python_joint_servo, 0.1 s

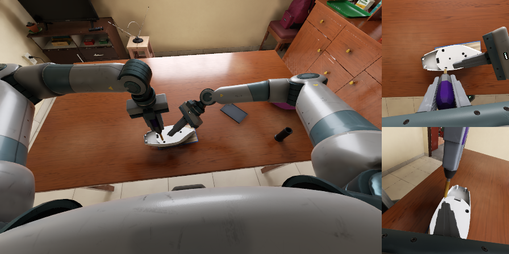R joints 68 31 -101 102 -65 38 -66, 449 63 91, -31 72 -61, 92 39 0, 0. L joints 79 33 -87 132 -99 94 -74, 427 109 200, -1 0 -100, 14 -99 0, 29. Torso joints 755. Base. Camera 123 -5 704, 50 -5 -86, -9 -100 0
right.servo_j([1.191, 0.533, -1.765, 1.786, -1.139, 0.661, -1.150])
right.gripper.move(0.000)
left.servo_j([1.381, 0.576, -1.513, 2.306, -1.722, 1.644, -1.286])
left.gripper.move(0.029)
torso.move(0.755)
base.move(0.000, 0.000, 0.000)

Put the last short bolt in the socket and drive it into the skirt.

right.servo_j([1.169, 0.496, -1.781, 1.763, -1.169, 0.631, -1.140])
left.servo_j([1.359, 0.582, -1.527, 2.298, -1.749, 1.634, -1.297])
left.gripper.move(0.000)
